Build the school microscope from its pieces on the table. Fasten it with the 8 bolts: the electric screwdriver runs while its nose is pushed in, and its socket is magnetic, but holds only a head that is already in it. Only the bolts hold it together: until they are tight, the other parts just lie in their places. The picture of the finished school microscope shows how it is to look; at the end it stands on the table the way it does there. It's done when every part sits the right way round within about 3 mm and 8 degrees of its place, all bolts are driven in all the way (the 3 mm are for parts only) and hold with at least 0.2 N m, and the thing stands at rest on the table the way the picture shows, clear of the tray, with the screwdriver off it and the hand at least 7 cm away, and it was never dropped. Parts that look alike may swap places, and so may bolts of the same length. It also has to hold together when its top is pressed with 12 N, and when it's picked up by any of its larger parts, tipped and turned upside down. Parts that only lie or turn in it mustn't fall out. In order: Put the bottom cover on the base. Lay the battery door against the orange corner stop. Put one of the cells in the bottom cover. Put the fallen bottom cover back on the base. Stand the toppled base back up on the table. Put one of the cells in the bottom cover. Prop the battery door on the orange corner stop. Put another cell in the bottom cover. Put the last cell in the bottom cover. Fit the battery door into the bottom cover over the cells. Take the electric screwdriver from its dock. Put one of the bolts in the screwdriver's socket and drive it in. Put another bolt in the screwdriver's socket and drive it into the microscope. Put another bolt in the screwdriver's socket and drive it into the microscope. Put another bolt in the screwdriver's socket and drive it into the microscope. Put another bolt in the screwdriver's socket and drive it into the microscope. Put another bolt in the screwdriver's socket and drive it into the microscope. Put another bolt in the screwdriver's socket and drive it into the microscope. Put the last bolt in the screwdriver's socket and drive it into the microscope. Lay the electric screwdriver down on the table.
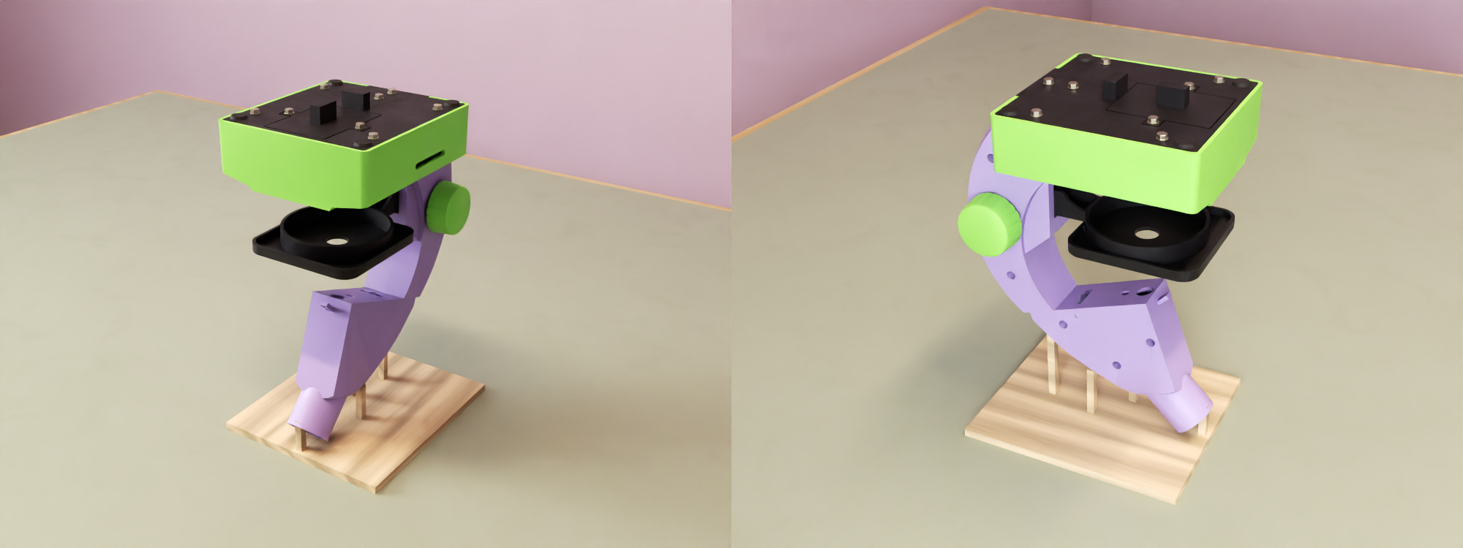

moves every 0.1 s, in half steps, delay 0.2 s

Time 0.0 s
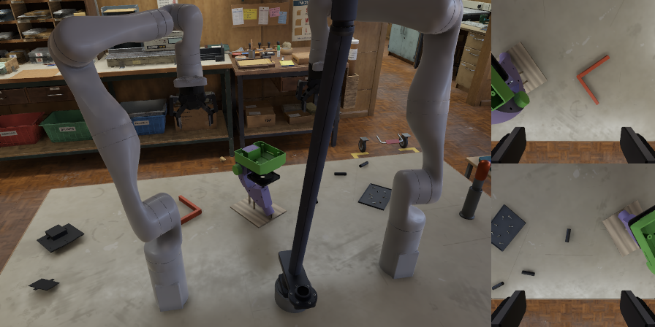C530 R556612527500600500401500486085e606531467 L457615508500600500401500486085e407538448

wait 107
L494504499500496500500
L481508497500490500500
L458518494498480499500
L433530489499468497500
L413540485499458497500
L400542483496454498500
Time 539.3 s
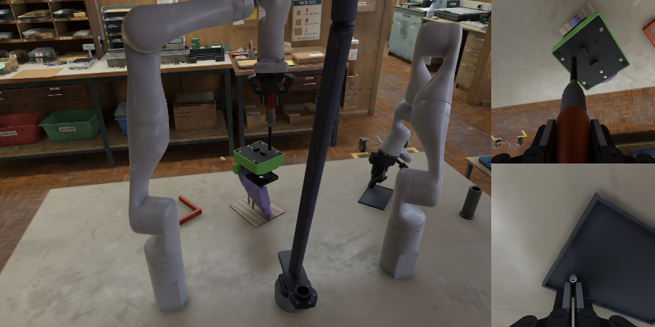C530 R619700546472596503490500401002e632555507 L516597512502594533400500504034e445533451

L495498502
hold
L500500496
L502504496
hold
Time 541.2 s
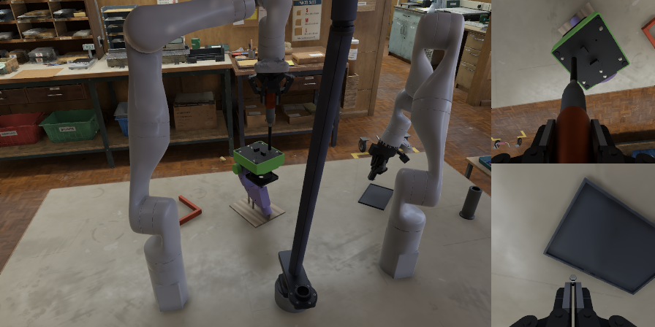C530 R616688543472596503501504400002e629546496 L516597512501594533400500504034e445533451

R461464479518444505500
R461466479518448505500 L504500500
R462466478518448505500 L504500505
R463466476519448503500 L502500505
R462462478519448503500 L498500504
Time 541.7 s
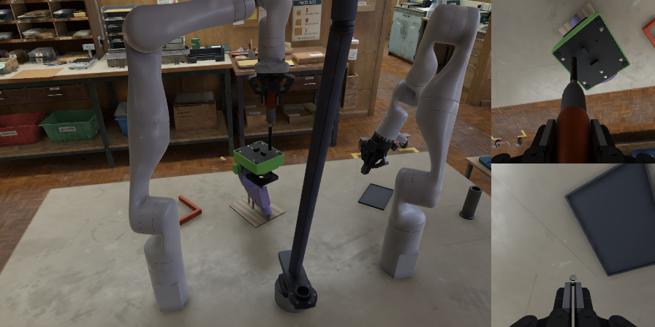C530 R606678538467594503552521417002e629541485 L516597512501594533400500504034e446533452

R460462477518446505500e505486460 L496500500501500498500
R461464475520448506500 L496502498
R462464478520448504500 L498504499
R463464480520448504500 L500504500
R463464480520448504500 L500506500
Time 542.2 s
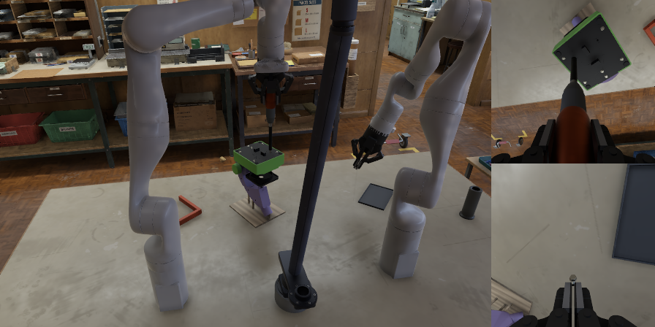C530 R595668531463593503583535457002e629536474 L516597512502594533400501504034e445533451

R464464479520450504500
R463464476522450505500 L500504500
R462464478522450505500
R463466476522448505500
R463466476522448505500
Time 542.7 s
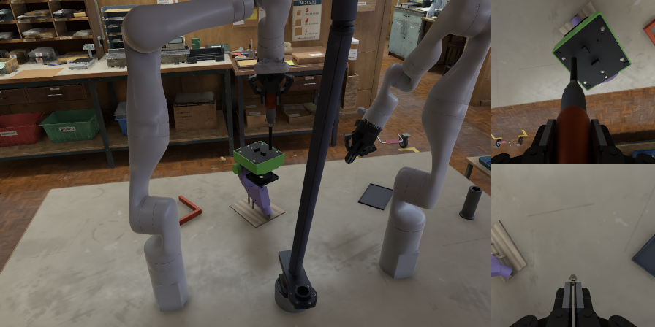C530 R585658525459591503591541508002e626533464 L516597512502594533400501504034e445533451

R462464478524450506500
R461464479525450504500
R463466480523452503500
R464468479523454503500e485494469
R466468479522454505500
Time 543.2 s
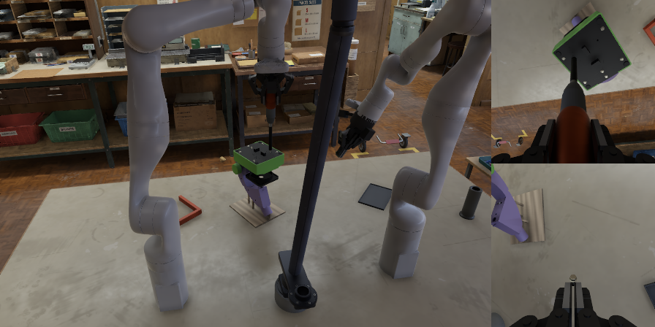C530 R575648519455589503573535558002e620530454 L516597512502594533400501504034e445533451

R466470479522456505500
R463472485524454506500
R457476486527452505500
R455484492527452505500
R451490494528454503500
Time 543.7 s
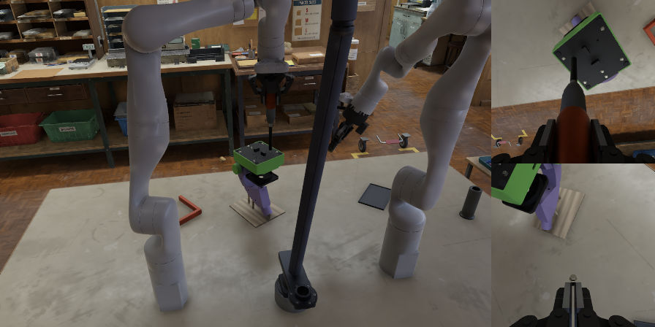C530 R565640514451587502540520590002e614529446 L516597512502594533400501504034e445533451

R457496495523460503500
R468500497517470502500
R484502500510484503500
R493500501
hold
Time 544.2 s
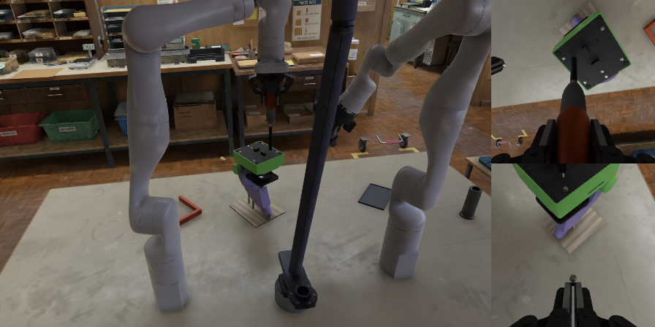C530 R555638513448585502505501600002e616529447 L516597512502594533400501504034e445533451

hold
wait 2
L500498500
L498486499
L499476502
L498470504
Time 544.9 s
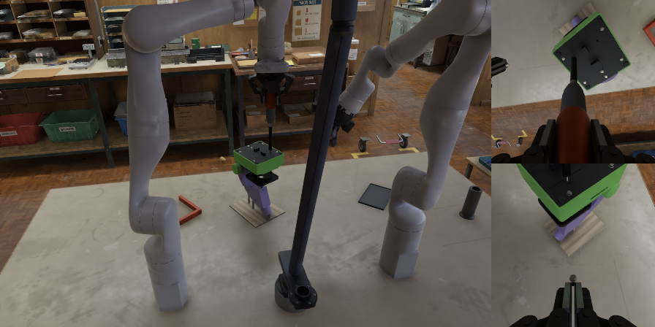C530 R554638513447585502504500600002e615529447 L516596512502594533400501504034e445533451

L498478504
hold
L500496500
hold
hold
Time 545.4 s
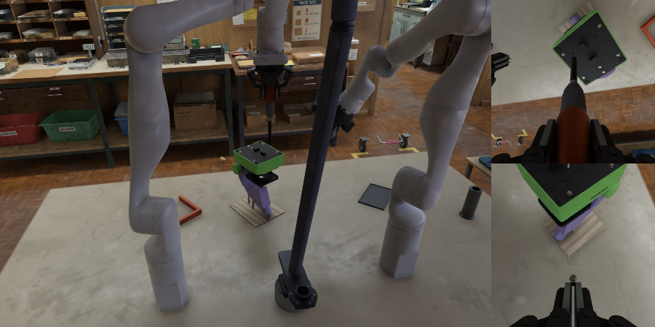C530 R554638513447585502504500600002e615529447 L516592513502594533400501504034e445533451

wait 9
L500500500
L501508498
L501520498
L501522498
L500518500
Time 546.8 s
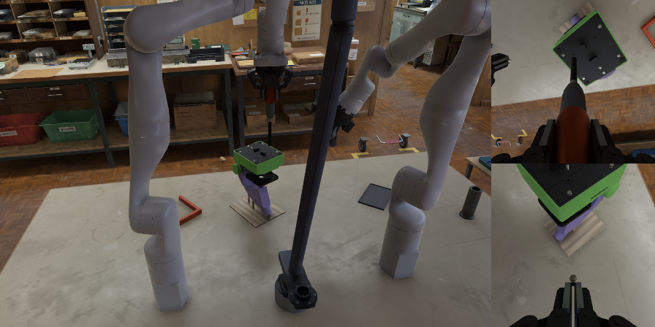C530 R554638513447585502504500600002e615529447 L516594513502594533400501504034e445533451

L500508500
L499502502
hold
L498500499
L499500497
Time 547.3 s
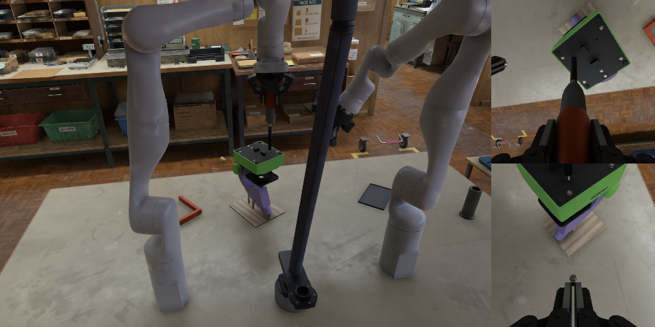C530 R554638513447585502504500600002e615529447 L516597513502594533400501504034e445533451

L502500496
hold
L504500502
L501500503
L499500502
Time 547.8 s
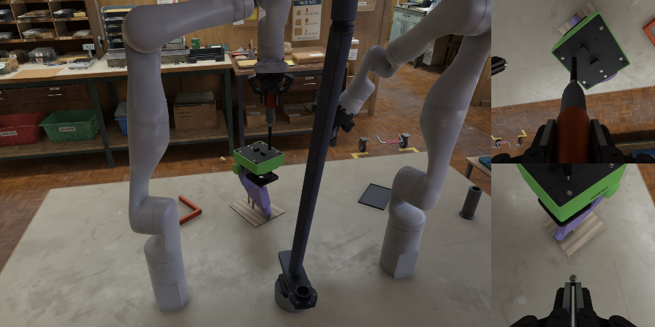C530 R554638513447585502504500600002e615529447 L516597513502594533400501504034e445533451

L496498500
L496496498
L499500497
L501502498
L502502501
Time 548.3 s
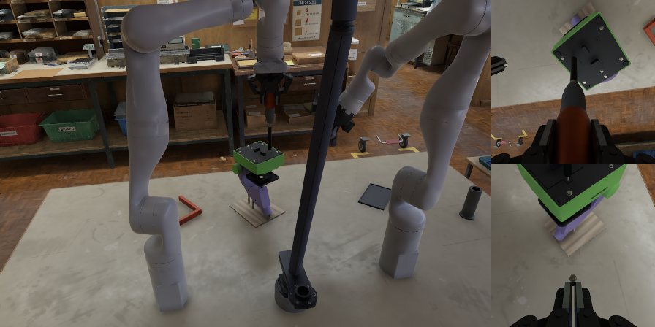C530 R554638513447585502504500600002e615529447 L516597512503594533400501504034e444533450

hold
hold
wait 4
L500502500
L500506500
L500508500
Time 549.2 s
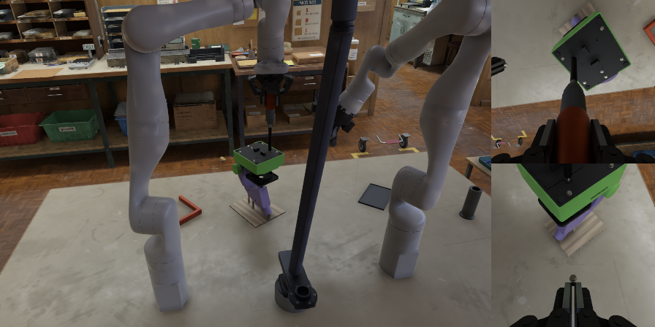C530 R554638513447585502504500600002e615529447 L516598513502594533400501504034e445533451

L498510499
L498512499
L500514500
hold
hold
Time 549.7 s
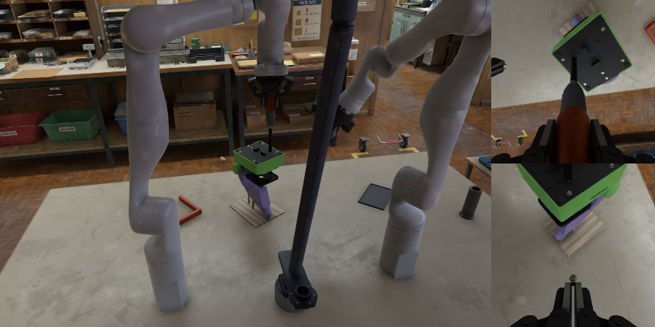C530 R554638513447585502504500600002e615529447 L516599512502594533400501504034e444533450

L499512502
hold
L500514500
hold
hold
